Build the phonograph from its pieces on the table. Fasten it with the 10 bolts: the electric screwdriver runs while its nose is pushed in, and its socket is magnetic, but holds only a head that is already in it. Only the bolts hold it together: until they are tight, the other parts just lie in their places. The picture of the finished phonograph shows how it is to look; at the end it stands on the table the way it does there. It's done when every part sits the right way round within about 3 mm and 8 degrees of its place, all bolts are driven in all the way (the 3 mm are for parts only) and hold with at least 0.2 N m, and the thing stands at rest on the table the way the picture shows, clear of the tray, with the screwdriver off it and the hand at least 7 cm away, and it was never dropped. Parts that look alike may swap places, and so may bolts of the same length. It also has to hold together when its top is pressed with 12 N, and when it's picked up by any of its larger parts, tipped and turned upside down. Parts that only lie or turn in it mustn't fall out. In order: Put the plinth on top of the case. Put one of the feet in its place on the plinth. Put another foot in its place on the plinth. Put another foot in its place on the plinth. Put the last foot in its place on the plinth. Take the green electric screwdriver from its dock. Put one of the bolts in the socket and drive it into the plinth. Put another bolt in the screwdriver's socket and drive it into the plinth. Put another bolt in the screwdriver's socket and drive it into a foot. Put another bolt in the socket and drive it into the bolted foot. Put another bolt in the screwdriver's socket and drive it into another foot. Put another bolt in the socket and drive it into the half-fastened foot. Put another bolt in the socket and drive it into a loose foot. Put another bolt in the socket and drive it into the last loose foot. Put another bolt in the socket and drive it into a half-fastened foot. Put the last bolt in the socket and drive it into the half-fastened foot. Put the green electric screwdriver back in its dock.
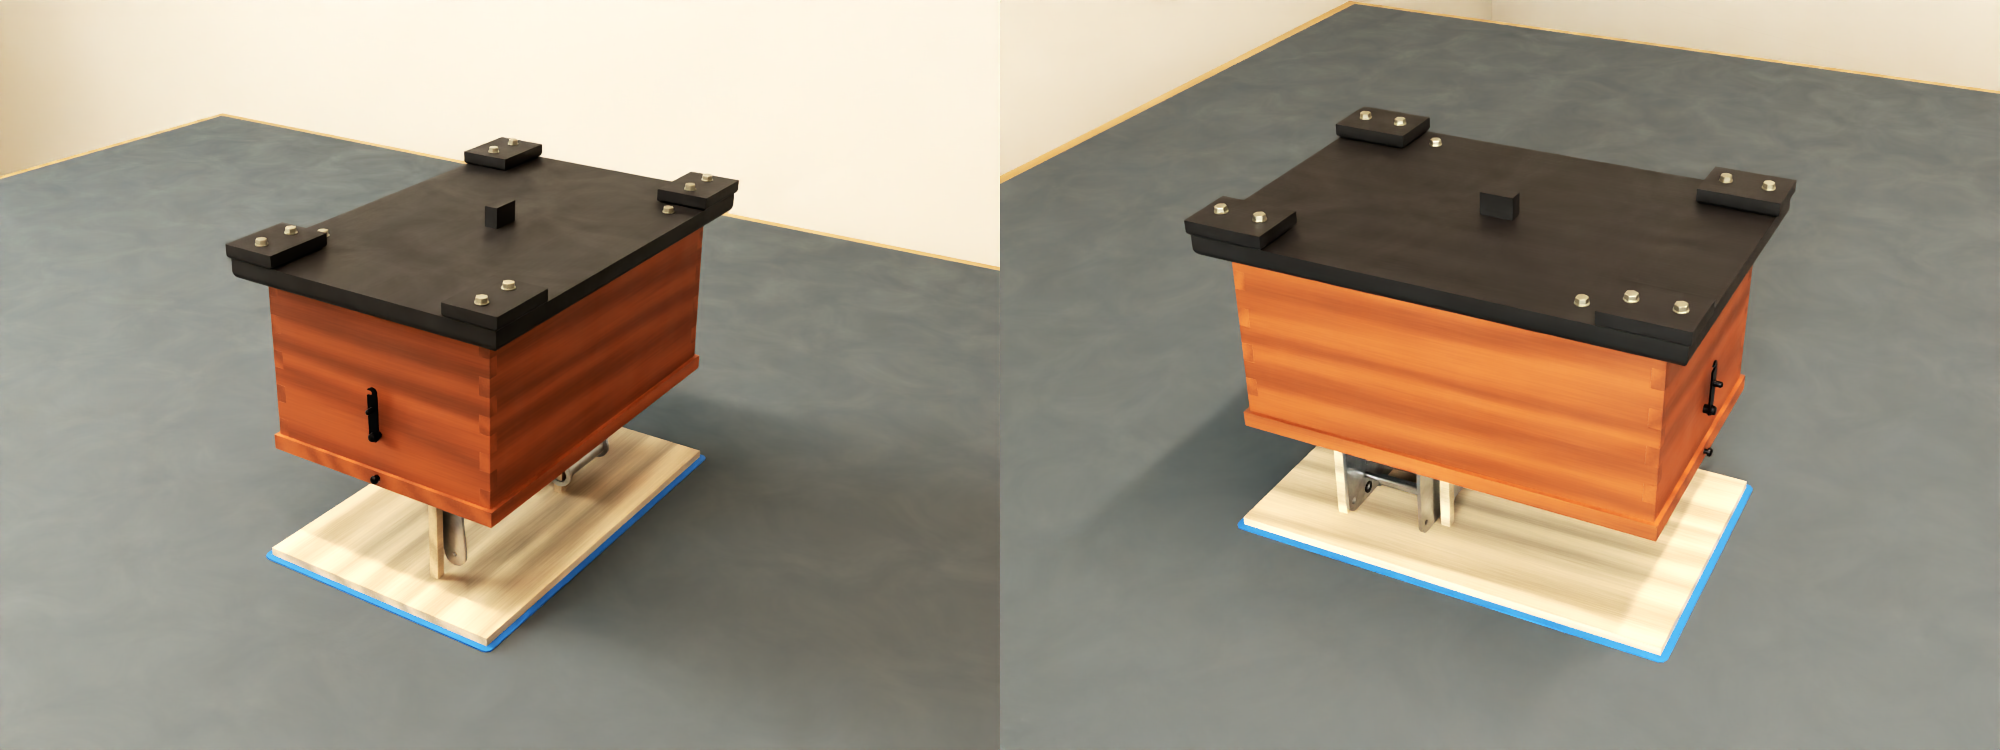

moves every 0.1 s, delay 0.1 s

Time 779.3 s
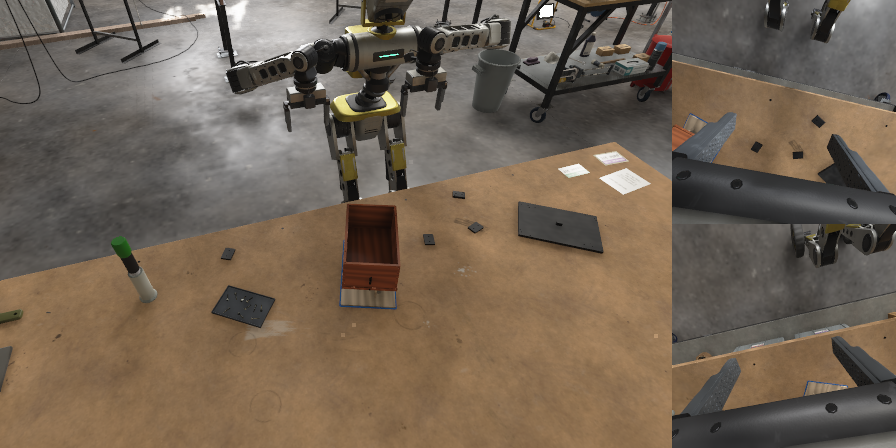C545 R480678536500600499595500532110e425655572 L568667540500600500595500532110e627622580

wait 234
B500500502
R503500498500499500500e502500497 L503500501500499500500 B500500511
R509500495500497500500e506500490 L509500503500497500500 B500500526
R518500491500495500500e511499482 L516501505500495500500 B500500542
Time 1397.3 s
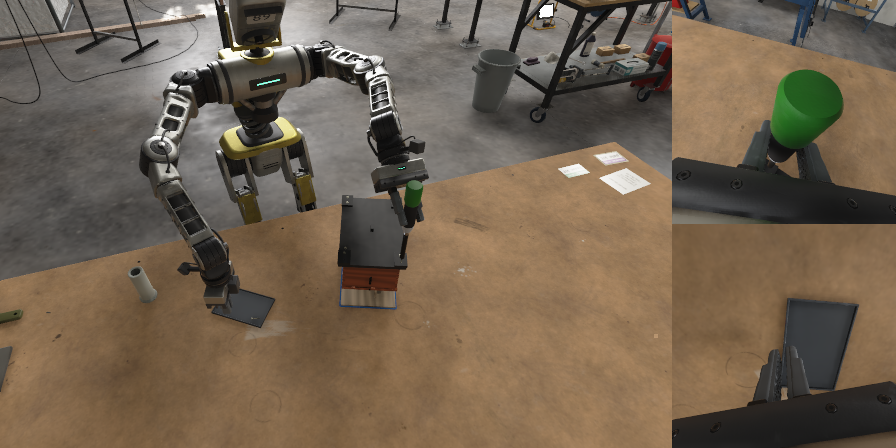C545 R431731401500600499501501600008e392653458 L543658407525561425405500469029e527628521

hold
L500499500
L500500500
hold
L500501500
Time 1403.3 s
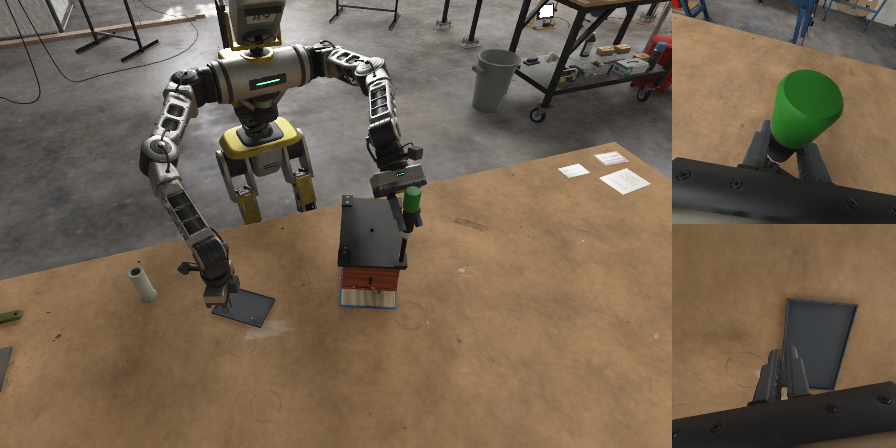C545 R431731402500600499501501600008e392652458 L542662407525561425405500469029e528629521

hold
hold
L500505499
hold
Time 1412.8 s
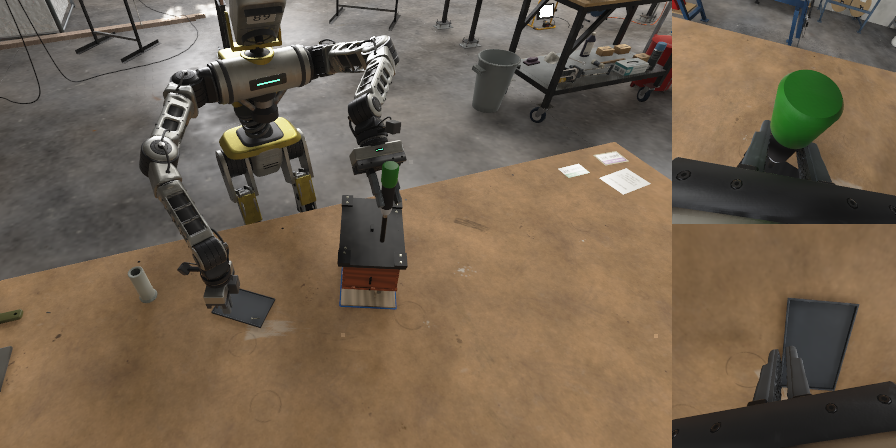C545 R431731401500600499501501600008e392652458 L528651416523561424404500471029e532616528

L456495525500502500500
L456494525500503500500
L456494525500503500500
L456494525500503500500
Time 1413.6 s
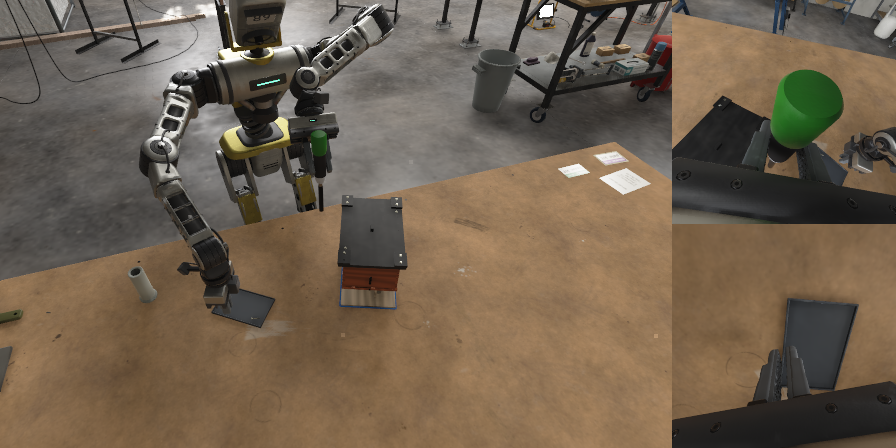C545 R431731401500600499501501600008e392653458 L491647439518561422403500478029e527600536

L482498511500501500500
L491499505
L498500502
hold
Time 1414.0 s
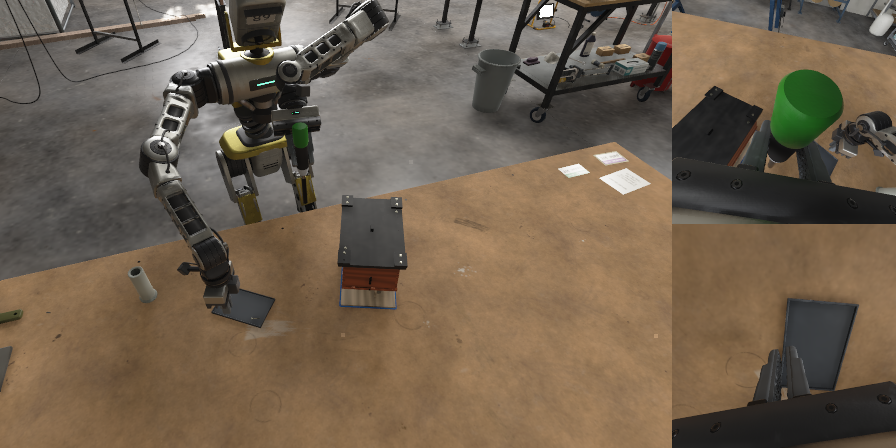C545 R431731402500600499501501600008e392653458 L483647444517561422402500479029e524598536

L500499500
hold
B500500501
R504500500500499500500 L503500501500499500500 B500500511
R515500500500497500500 L512500505500497500500e504497506 B500500527
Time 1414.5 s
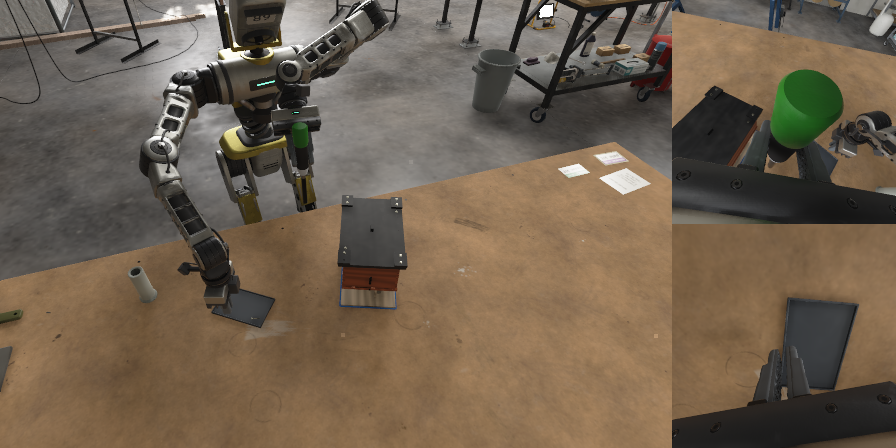C545 R431731401500600499500501600008e392653458 L483647444517561422402500478029e524598536

R528500501500495500500 L521499509500496500500 B500500538
R528499502500496501500 L520498509500496501500 B500500535
R509499501 L506499503 B500500520
R484501498500503500500 L488500495500502500500
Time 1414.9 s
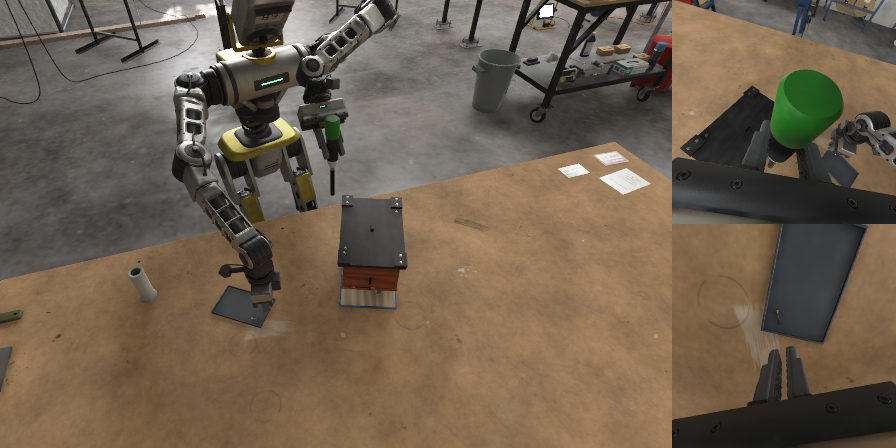C545 R458731403500600500485500599008e412654456 L502647453528561426407499464029e529597548

R471501496500505499500 L479500490500505499500
R477500497500504499500 L483499491500504499500
R489499499 L492498496500502500500
R496499501 L497499499
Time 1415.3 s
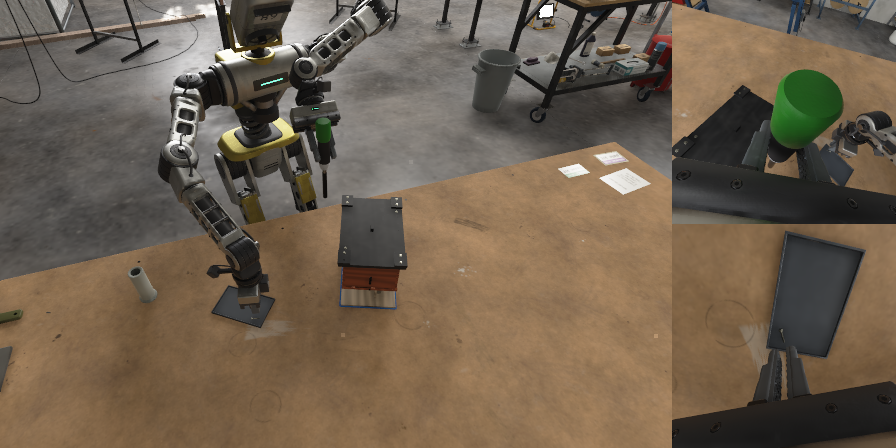C545 R449731402500600500490500600008e405653454 L495647450525561425405500468029e527598545

hold
R499500500
hold
hold
hold
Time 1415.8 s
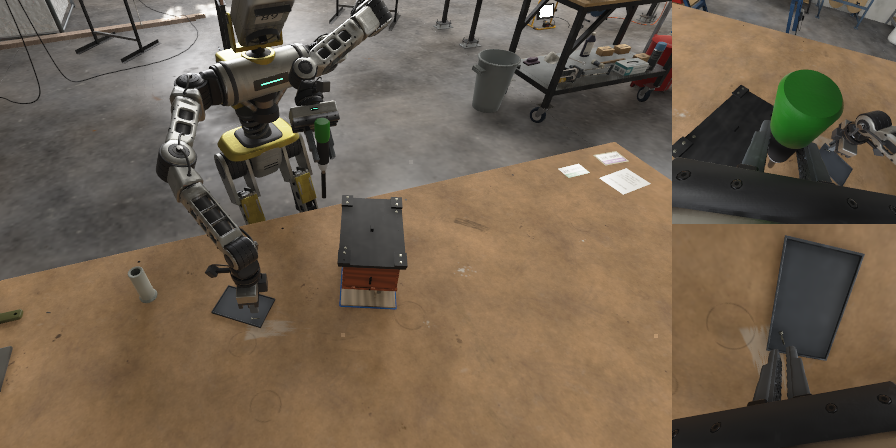C545 R448731402500600500490500600008e404653454 L495647449525561425405500469029e527598545

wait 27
R500507500
R500515500
R500519500
R501520500
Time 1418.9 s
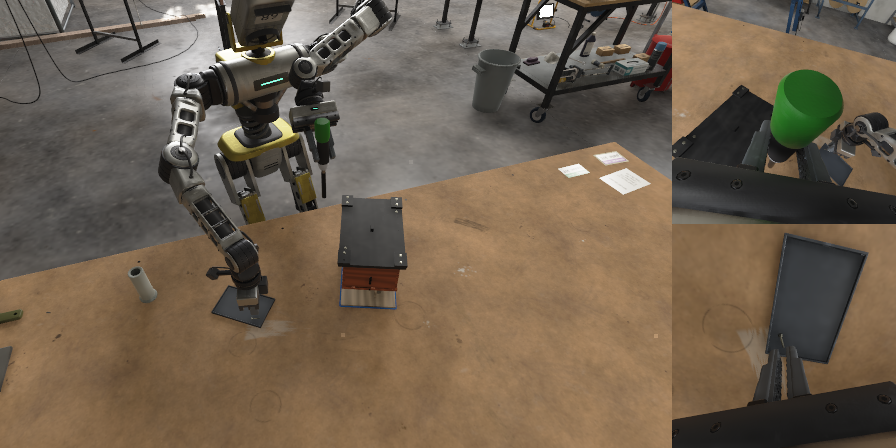C545 R448735402500600500490500600008e405655454 L495647450525561425405500469029e527598545

R501516500
R501510500
R501507500
R500506500
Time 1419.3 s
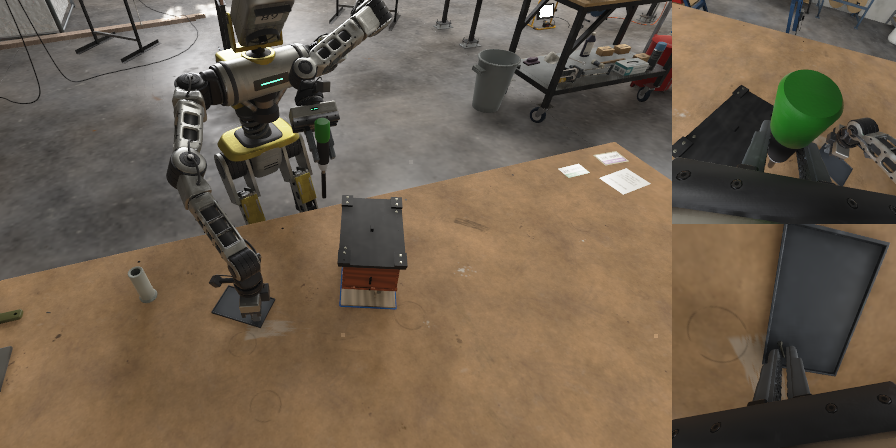C545 R448741402500600500490500599008e409659456 L495647449525561425405500469029e527598545

R500503500
R500501500
R500501500500500500497
hold
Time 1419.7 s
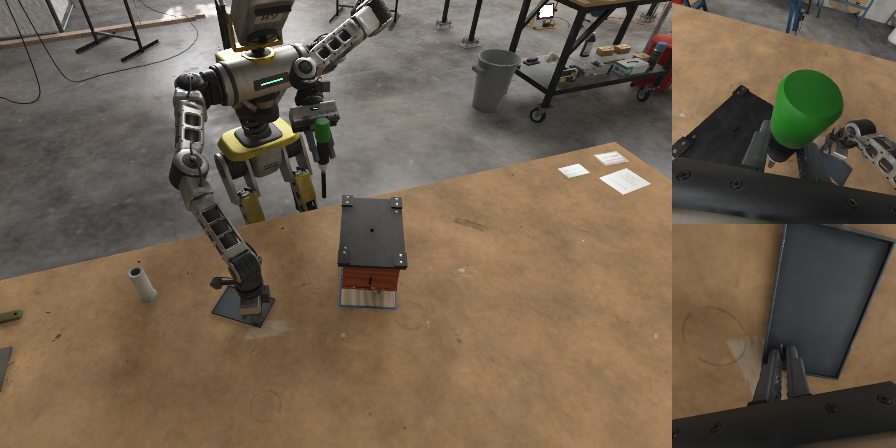C545 R448743402500600500490500600008e409661456 L495647450525561425405500469029e527598545

R500501500500500500497
hold
hold
R500501500500500500505
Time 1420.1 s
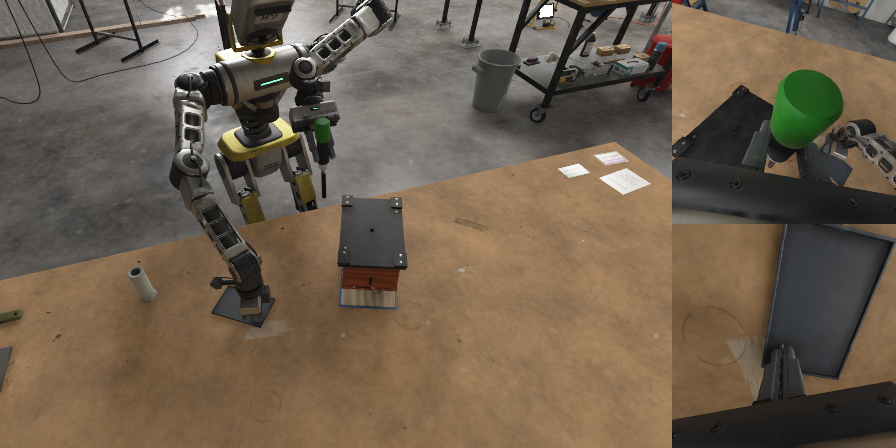C545 R448743402500600500490500600001e410661456 L495647450525561425405500469029e527598545

hold
hold
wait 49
R500499501 L500501500
R500491500 L500508500
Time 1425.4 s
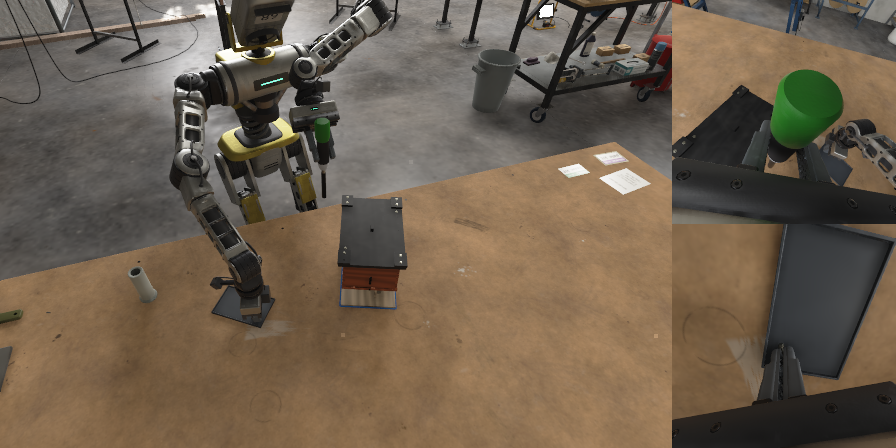C545 R448743402500600500490500599002e410661456 L495647450525561425405500469029e527598545

R501481500500499499500 L500516501
R505477506502491497500 L500519501
R510479513505482494500 L500517501
R514483517506475492500 L500510500
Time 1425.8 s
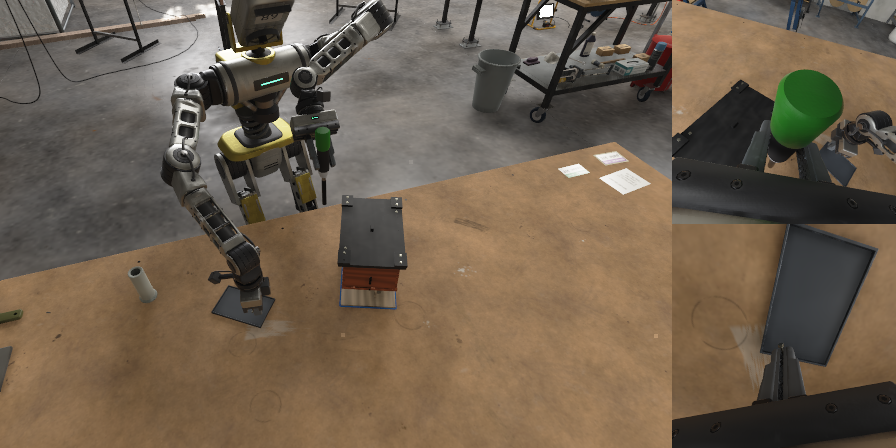C545 R450735404503600502481499598002e406656455 L495654450525561425405500469029e527600543

R516486519506471489500
R516488519505470488500
R516489518504470487500
R515489517503470486500
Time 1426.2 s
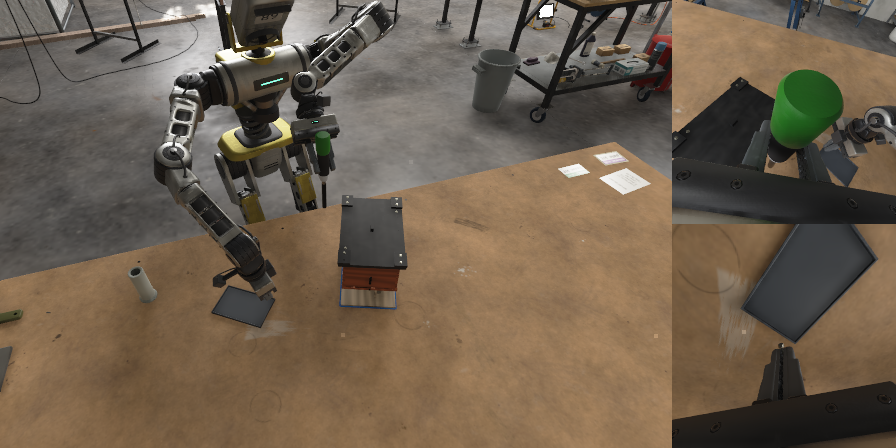C545 R457729411516598514441498580002e402654454 L495656449525561425405500469029e527601542

R514489517502470485500
R513490516501471484500
R512490515500471483500
R511490513499472481500
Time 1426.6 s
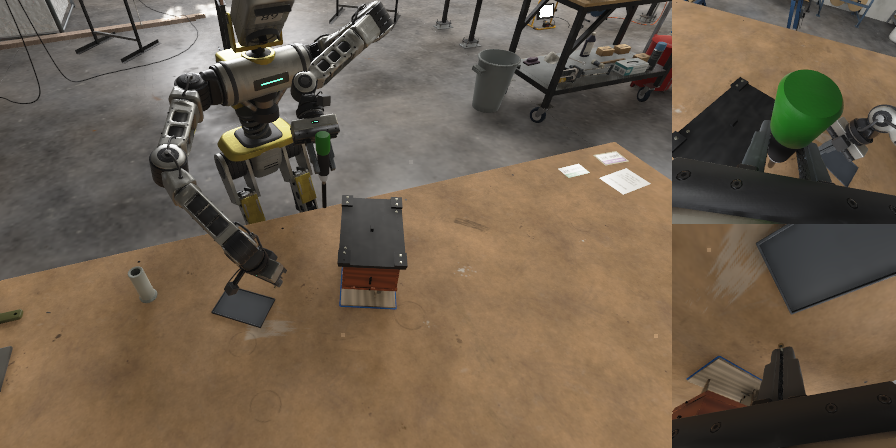C545 R463725419529592526413514547002e399656454 L495655449525561425405500469029e527601543

R511490513498473481500
R511491513497473480500
R512490513496474479500
R511491512495475479500
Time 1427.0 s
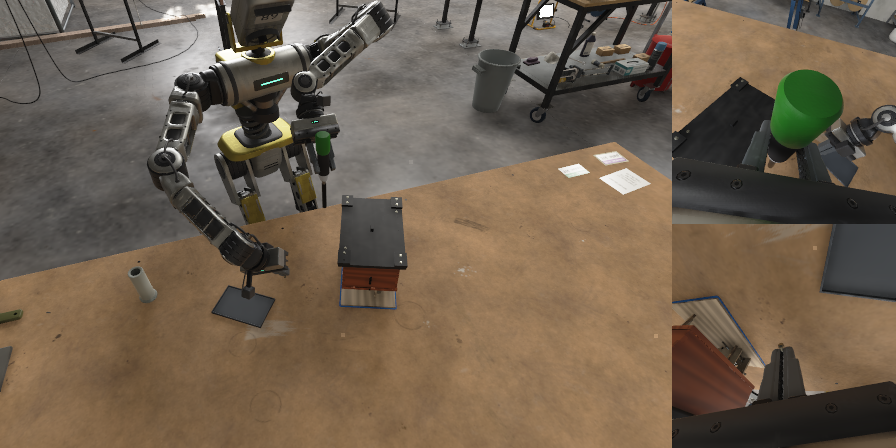C545 R468721424541583538409542507002e397659455 L495655449525561425405500469029e527601543

R511491512494475478500
R511491512494476477500
R510491513493478476500
R510491513492479475500
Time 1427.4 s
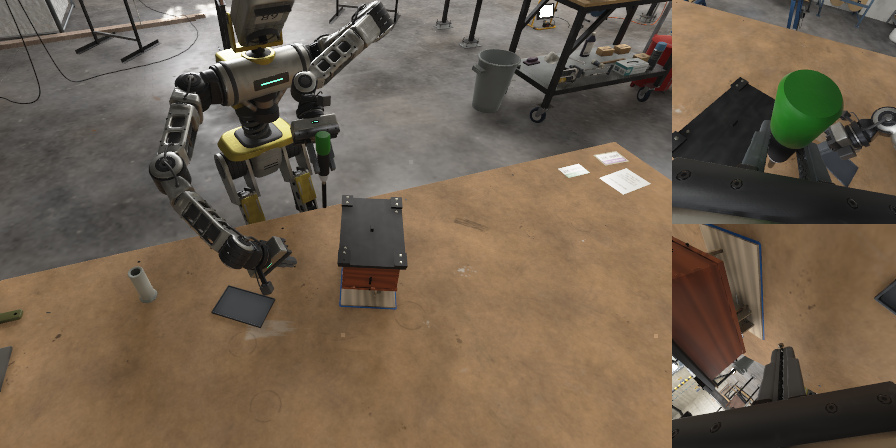C545 R473717430552571548432568472002e397663456 L495655449525561425405500469029e527601543

R509490512491480475500
R510489512491481474500
R511489512490482473500
R511490512489483473500
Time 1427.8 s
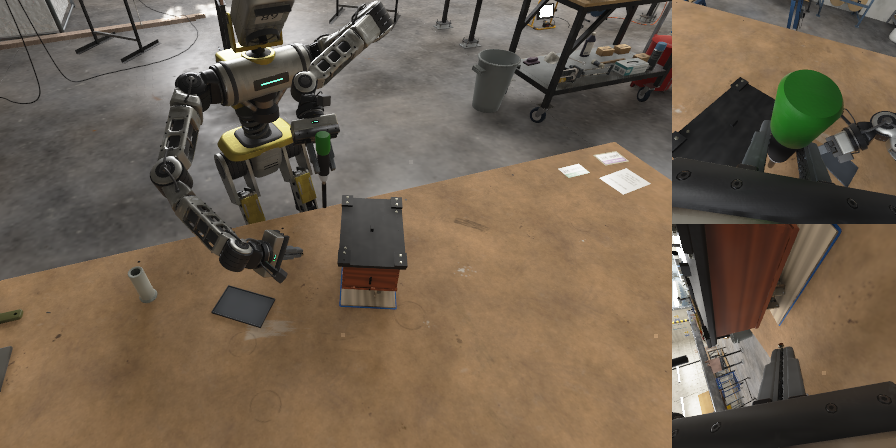C545 R477712435561556556474581447002e397667457 L495655449525561425405500469029e527601543

R511489513489484473500
R511488513488486472500
R511488513488488471500
R512487514488489471500
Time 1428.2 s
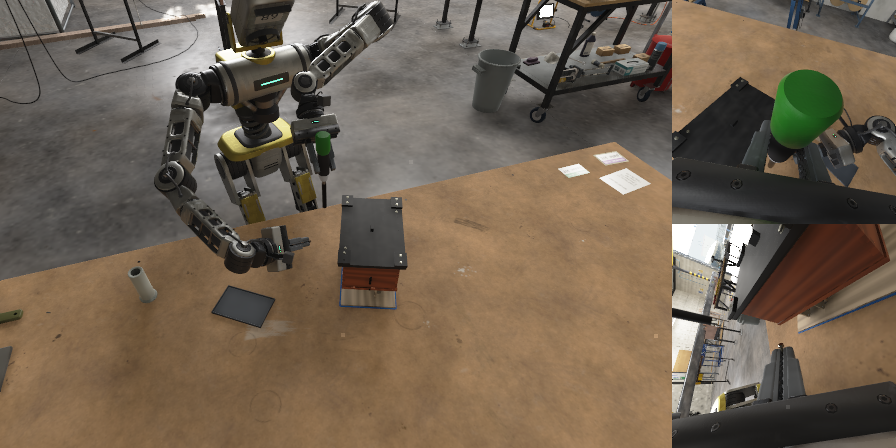C545 R482707441567540562521570432002e397672459 L495655449525561425405500469029e527601543

R513487515487490471500
R514486516486491471500
R514485517487493471500e502510505
R514485517487494472500
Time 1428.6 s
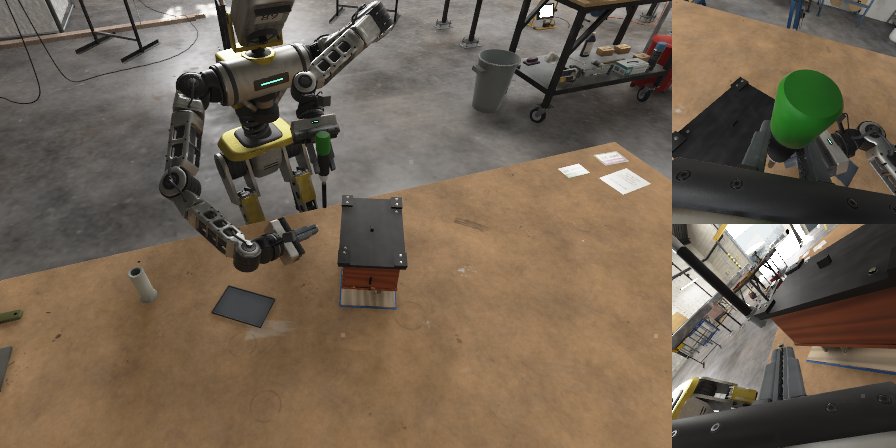C545 R488701447571522566556538427002e398677461 L495655449525561425405500469029e527601543

R512486516488496474500
R510488513491498479500
R508492509494498486500 L499500501
R505496505497499493500
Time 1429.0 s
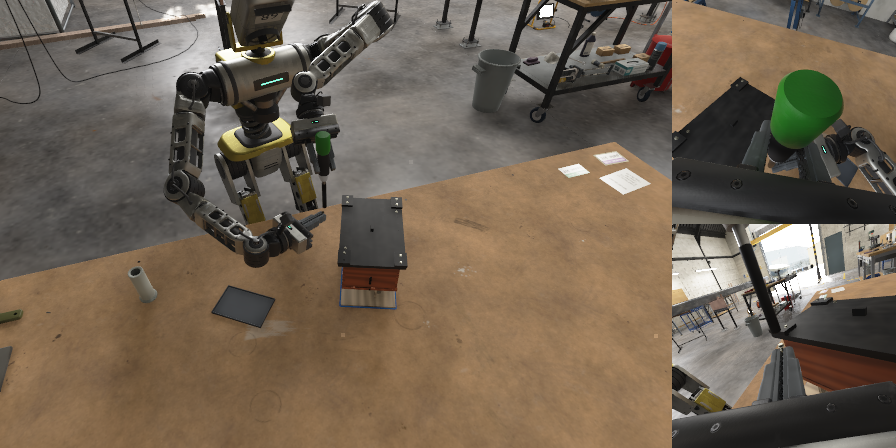C545 R493696454573508568568504426002e399682463 L495655449525561425405500469029e527601542

R501498502499500498500
R499499500
hold
R500500500500500500500
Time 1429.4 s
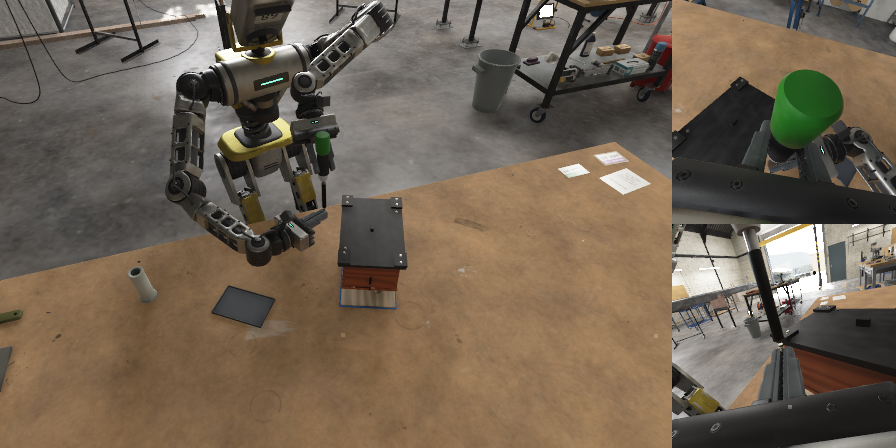C545 R494695454573506568568500427002e400683464 L495656450525561425405500469029e527601542

hold
hold
hold
hold
hold
hold
hold
hold
hold
R500500500
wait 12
L501501500
L501502500
L500503500
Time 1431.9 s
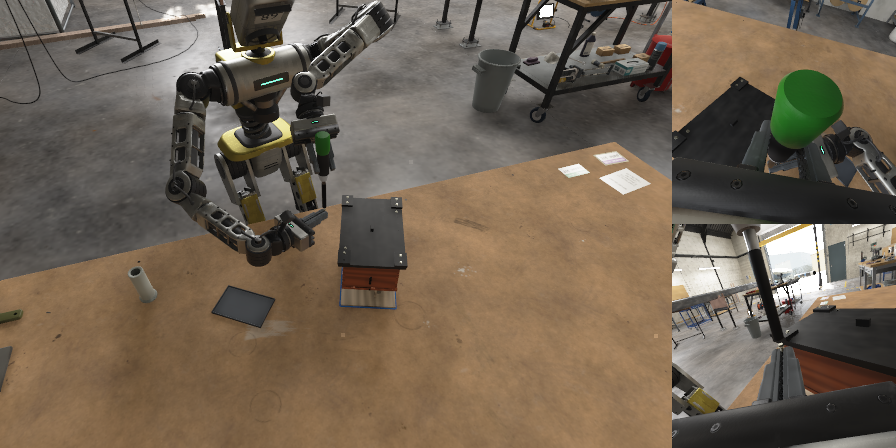C545 R494695454573506568568500427002e400683464 L495656450525561425405500469029e527601542

L500503500
L499503500
L499503500
L499503501
